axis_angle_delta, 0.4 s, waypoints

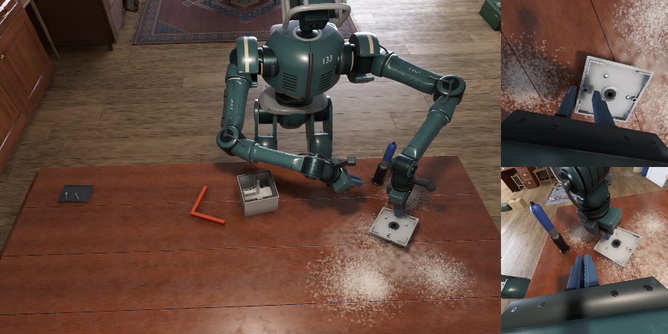R 481 129 176, -13 81 -57, 99 16 0, 4. L 526 291 61, 16 19 -97, 78 -63 0, 30. Base. Camera 1185 -261 1121, -64 3 -77, 6 100 -1

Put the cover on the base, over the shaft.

right position: 0.0 0.0 0.0; rotation: -0.15 -0.05 0.99 0.1; gripper: 0.6
left position: 0.2 0.5 -1.7; rotation: -0.24 -0.95 0.19 0.2
base: 0.0 0.0 0.0
